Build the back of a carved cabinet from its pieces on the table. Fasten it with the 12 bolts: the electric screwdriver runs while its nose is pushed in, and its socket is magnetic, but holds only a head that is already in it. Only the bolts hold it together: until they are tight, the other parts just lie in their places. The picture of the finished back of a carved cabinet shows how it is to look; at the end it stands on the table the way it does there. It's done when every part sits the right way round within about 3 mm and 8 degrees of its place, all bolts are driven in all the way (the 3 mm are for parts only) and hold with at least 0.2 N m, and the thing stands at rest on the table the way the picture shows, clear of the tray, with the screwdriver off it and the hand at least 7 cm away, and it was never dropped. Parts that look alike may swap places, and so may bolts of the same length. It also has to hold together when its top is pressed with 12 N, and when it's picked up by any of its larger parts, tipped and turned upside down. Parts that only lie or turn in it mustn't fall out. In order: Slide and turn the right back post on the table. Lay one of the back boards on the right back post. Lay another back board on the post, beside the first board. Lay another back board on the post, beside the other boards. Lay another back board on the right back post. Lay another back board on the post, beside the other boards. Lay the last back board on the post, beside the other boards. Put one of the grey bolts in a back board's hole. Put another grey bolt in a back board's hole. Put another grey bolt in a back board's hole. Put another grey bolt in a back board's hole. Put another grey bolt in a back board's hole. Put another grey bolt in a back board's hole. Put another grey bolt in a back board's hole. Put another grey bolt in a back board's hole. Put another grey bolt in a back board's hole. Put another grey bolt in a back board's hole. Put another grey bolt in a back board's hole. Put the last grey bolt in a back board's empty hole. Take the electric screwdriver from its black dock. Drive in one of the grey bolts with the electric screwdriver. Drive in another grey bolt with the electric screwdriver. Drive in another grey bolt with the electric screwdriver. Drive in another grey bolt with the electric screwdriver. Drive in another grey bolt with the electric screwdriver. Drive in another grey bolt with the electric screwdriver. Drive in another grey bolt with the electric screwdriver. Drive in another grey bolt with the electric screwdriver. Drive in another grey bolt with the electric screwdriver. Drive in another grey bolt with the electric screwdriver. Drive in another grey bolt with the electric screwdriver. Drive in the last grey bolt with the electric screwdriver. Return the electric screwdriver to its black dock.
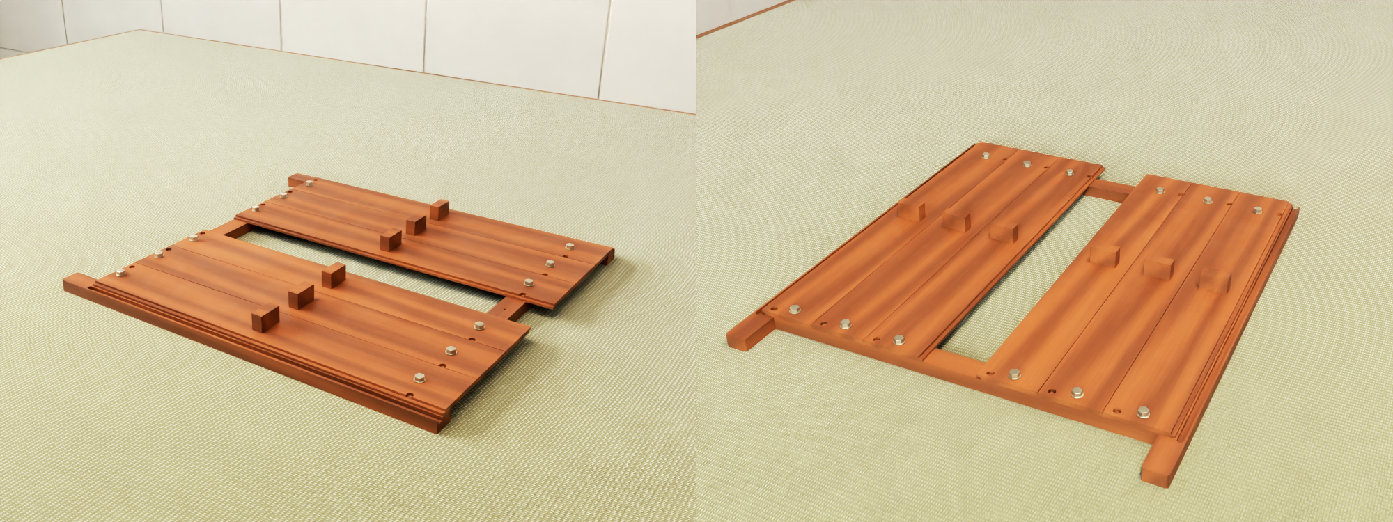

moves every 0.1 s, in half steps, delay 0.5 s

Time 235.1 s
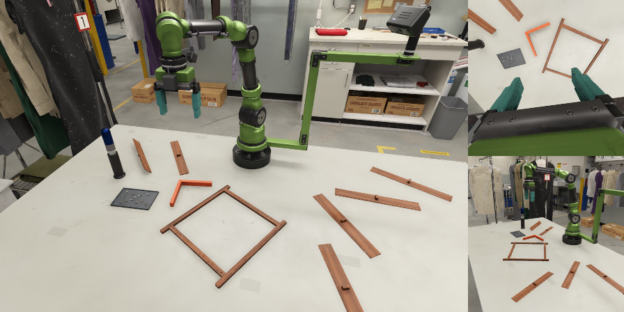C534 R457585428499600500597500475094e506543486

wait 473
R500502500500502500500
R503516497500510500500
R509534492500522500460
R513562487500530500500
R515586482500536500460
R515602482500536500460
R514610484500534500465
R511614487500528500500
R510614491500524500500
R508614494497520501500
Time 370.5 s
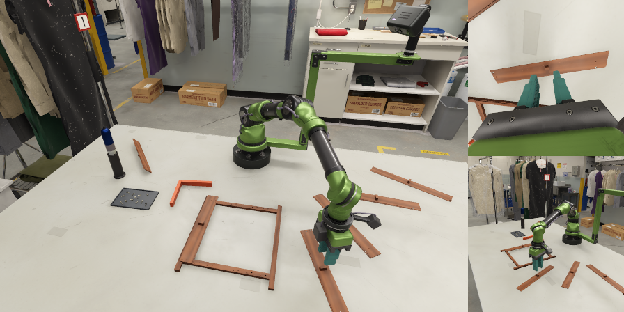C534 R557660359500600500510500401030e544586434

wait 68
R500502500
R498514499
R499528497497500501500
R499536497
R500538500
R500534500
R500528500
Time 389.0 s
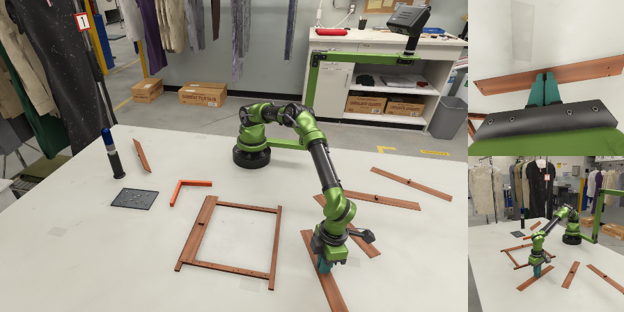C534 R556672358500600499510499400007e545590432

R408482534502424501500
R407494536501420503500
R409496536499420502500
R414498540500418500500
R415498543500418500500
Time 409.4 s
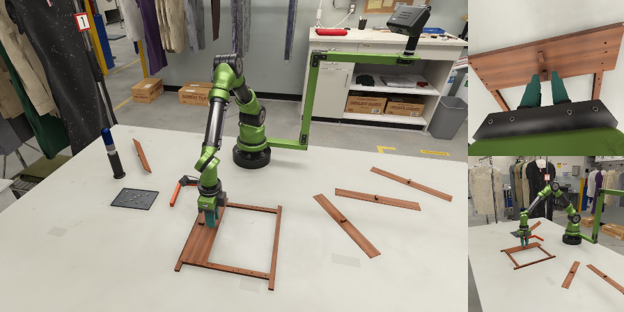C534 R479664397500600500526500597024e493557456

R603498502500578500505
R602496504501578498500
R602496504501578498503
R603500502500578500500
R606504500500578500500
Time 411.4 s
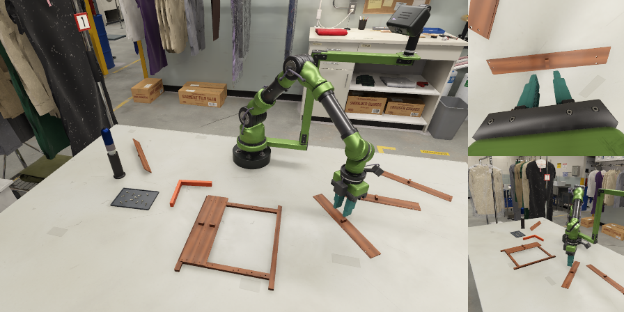C534 R582659401500600500541500409030e547561457

hold
hold
hold
hold
hold
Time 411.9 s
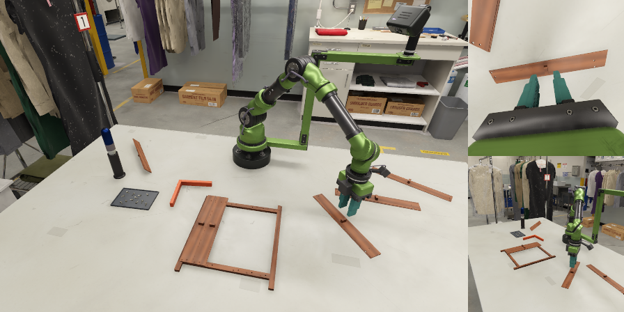C534 R585660402500600500536500407030e549562457

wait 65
R500514500
R500530500
R500540500500502500500
R501540498
R500534500
R500526500
R500518500
R500514500
R500510500
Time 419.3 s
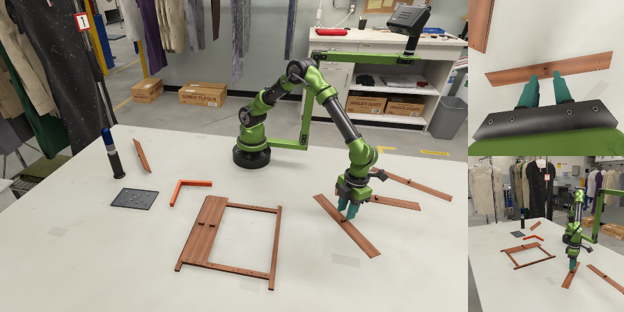C534 R585665402500600500536500407030e550564455

hold
hold
R500498500498500499470
hold
R500500500500500500500
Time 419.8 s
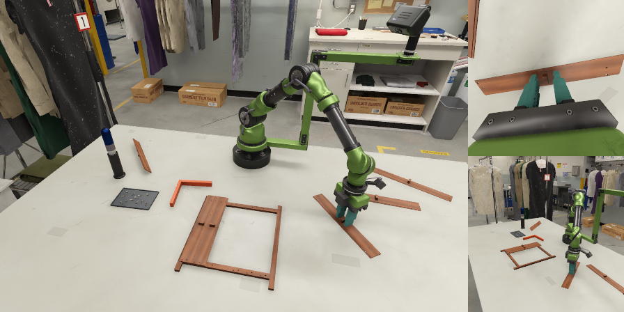C534 R585671401500600500535500406030e551567453

hold
hold
hold
hold
hold
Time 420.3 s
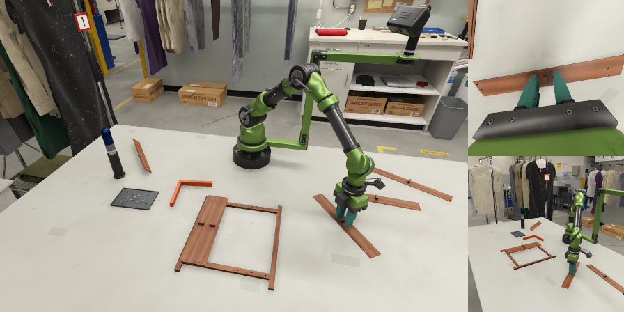C534 R585672401500600499535499406030e552566453

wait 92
R500498500
R498482499
R494462498500496500500
R472448497500482500500
R447446494500466500500
R420464494500450500500
R401484491500436500500
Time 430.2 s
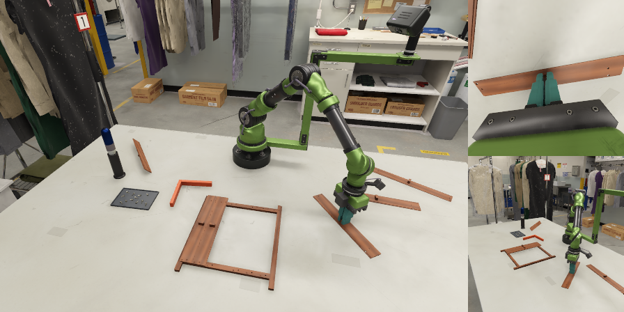C534 R585672401500600499535499406007e552567453

R391496490500428500500
R391498490501426503500
R395498491501424503500
R397496492500422500500
R401500493500422500500
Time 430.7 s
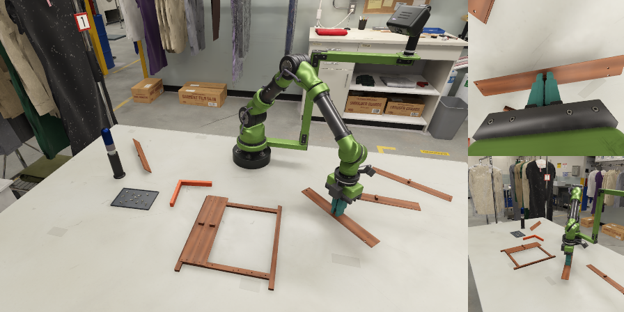C534 R575661400500600499556499417007e542559456

R403502492500424500500
R405502493500424500500
R405500495500422500500
R405498495499422502500
R405498493500422500500
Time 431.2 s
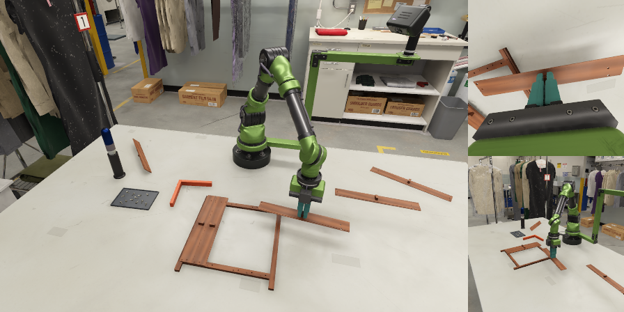C534 R546660398501600499596499471007e526554456

R405498493500422500500
R405498495500424500500
R404500497500426500500
R408502496500428500500
R421506496500438500500
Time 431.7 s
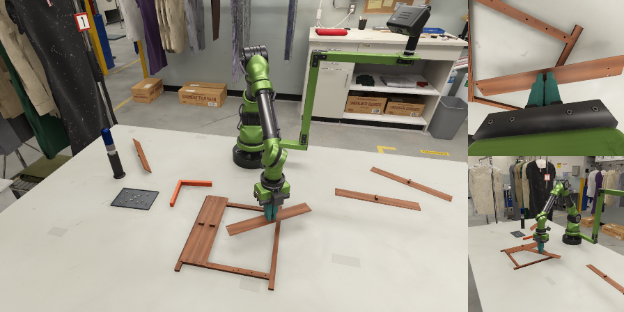C534 R521660396501600499592500540007e512553456

R437514497500452500500
R462522500500472500500
R483526500498488499500
R496518501
hold
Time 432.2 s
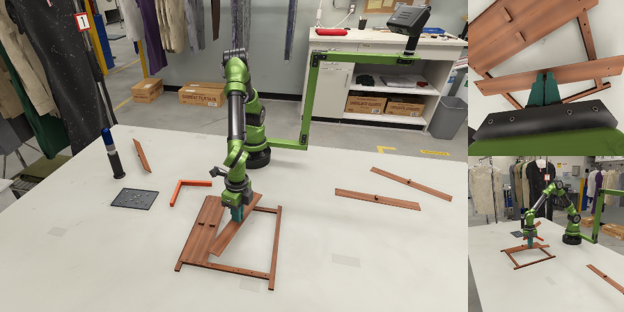C534 R495660395501600500545499589007e498555457

R500500500
hold
hold
hold
hold
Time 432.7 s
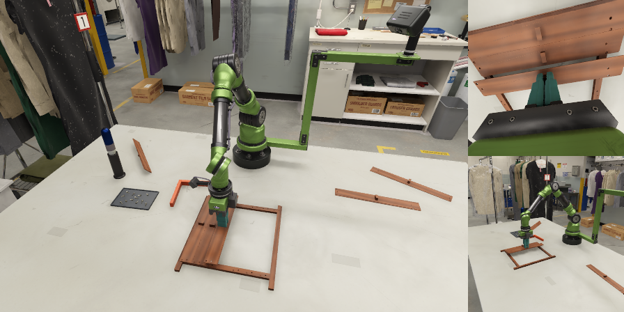C534 R486665395502600500523500597007e491559455

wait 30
R501506503
R501518503501498503500
R501524504
R501520504
R501514503
R500508500
R500504500
R500502500
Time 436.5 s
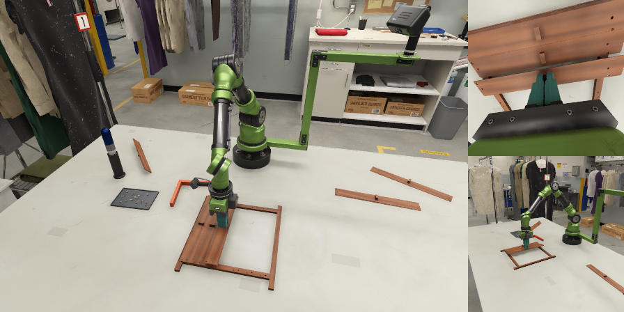C534 R486666395501600500523500597007e491559454

hold
hold
hold
hold
hold
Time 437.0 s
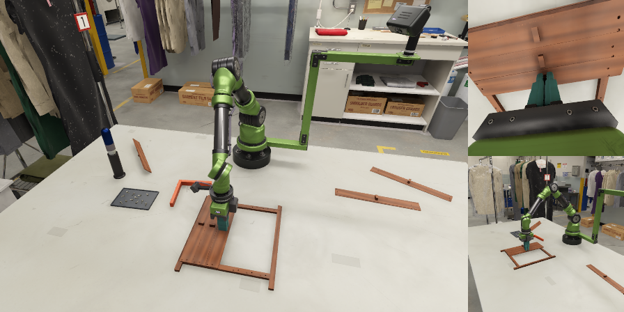C534 R486670395500600500522500597007e491560453

hold
hold
hold
hold
hold
hold
hold
hold
hold
hold
hold
hold
hold
hold
hold
hold
hold
hold
hold
hold
hold
hold
hold
hold
hold
hold
hold
hold
hold
R500502500500500500517
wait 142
R500496500
R500480500
R506462502
R528450505500508500500
R556452509500518500500
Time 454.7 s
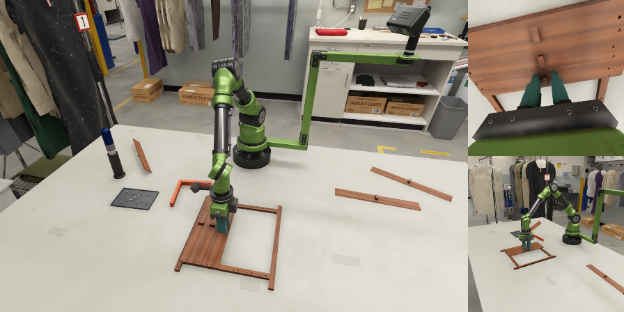C534 R486670395500600500522500597024e491561453

R582470513500528500500
R597490519500536500500
R604500519500538500500
R606500517500538500505
R606500517500540500500
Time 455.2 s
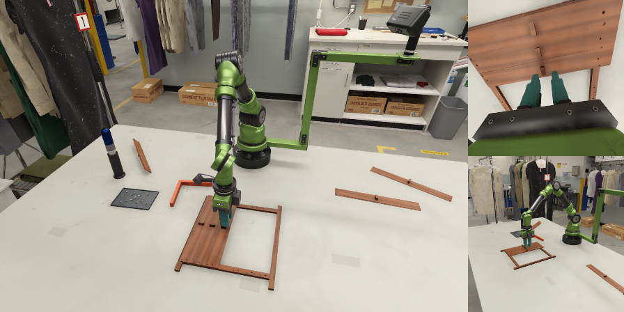C534 R490662396500600500526500597024e494557456

R606500517501542498504
R606500517501542498500
R606500517500542500500
R606500517500542500500
R604500519500542500500
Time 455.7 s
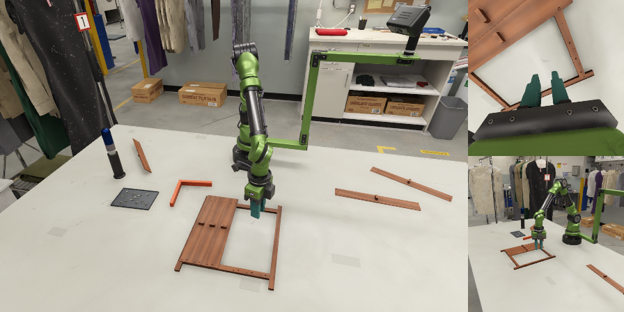C534 R517659401500600500556500583025e506552460

R602502518501542498505
R602502516501540498500
R604502519500538500500
R606500524500538500500
R605500526500538500497
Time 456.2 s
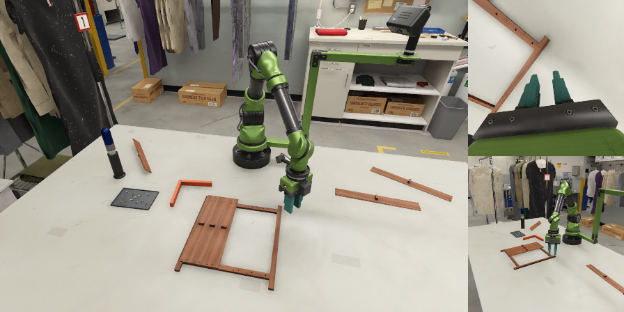C534 R545659405500600499583500556028e519551460

R604502523501536498500
R603502525501534498500
R603500527500532500507
R602500529500530500500
R602500531500530500500e547528497
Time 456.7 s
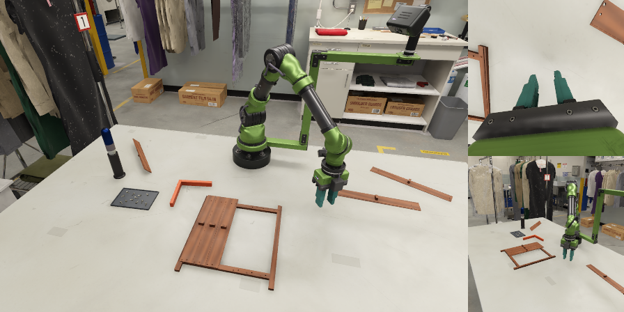C534 R573659411500600499597500523033e532554458

R598500534500528500500e538532488
R594500534498526499500e534536482
R580502532499522497500e529534483
R565502527501518498500e524530485
R547502518501514498500e519526488
